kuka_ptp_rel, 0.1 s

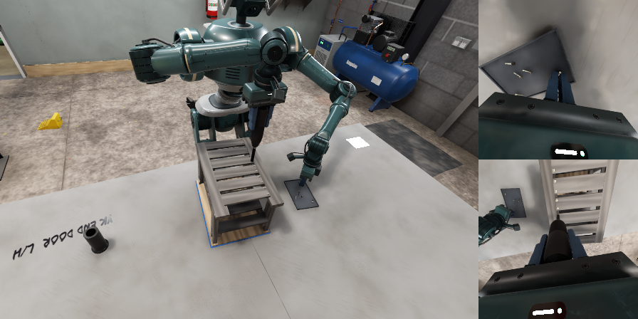R joints 107 32 -85 95 -74 102 -114, 447 -116 357, 1 0 -100, 0 -100 0, 37. L joints 70 32 -95 87 -107 73 -80, 473 148 15, 0 1 -100, -68 73 0, 4. Torso joints 397. Base. Camera 914 -435 735, -63 36 -69, 41 90 10

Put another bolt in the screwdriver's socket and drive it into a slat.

R: GRIP(0.5)
L: PTP_REL {A1 -0.02, A2 0.03, A3 0.04, A4 -0.03, A5 0.08, A6 -0.04, A7 -0.12}
L: GRIP(0.0)
